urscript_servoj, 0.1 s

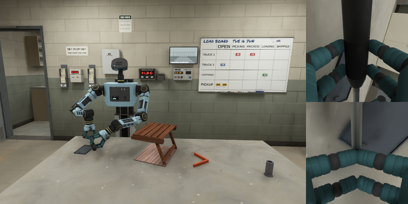R joints 42 35 -53 99 53 -99 108, 465 -167 60, 0 1 -100, 50 -87 -1, 0, tips 19 -5 109, 19 5 109, -19 6 109, -19 -6 109. L joints 31 0 -35 70 47 -48 142, 586 -95 72, 41 -71 -58, 28 -50 82, 22, tips 19 19 130, 19 -19 130, -19 -19 130, -19 19 130. Torso joints 690. Base. Camera 1825 425 625, -98 -6 -18, -6 100 0
servoj([0.7253, 0.6111, -0.9171, 1.7198, 0.9239, -1.7200, 1.8780]) # right
rq_move(255) # right
set_thumb([0.019, -0.005, 0.109]) # right
set_index([0.019, 0.005, 0.109]) # right
set_middle([-0.019, 0.006, 0.109]) # right
set_ring([-0.019, -0.006, 0.109]) # right
servoj([0.5462, 0.0032, -0.6164, 1.2208, 0.8275, -0.8394, 2.4837]) # left
rq_move(206) # left
set_thumb([0.019, 0.019, 0.130]) # left
set_index([0.019, -0.019, 0.130]) # left
set_middle([-0.019, -0.019, 0.130]) # left
set_ring([-0.019, 0.019, 0.130]) # left
set_torso([0.690])
set_base([0.000, 0.000, 0.0000])

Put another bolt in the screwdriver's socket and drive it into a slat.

servoj([0.7324, 0.6005, -0.9193, 1.7058, 0.9211, -1.7199, 1.8756]) # right
set_thumb([0.019, -0.002, 0.107]) # right
set_index([0.019, 0.001, 0.106]) # right
set_middle([-0.019, 0.001, 0.106]) # right
set_ring([-0.019, -0.001, 0.106]) # right
servoj([0.5454, 0.0041, -0.6166, 1.2247, 0.8269, -0.8416, 2.4862]) # left
rq_move(239) # left
set_thumb([0.019, -0.003, 0.121]) # left
set_index([0.019, 0.016, 0.109]) # left
set_middle([-0.020, 0.018, 0.107]) # left
set_ring([-0.020, -0.016, 0.110]) # left
set_base([0.000, 0.000, 0.0001])
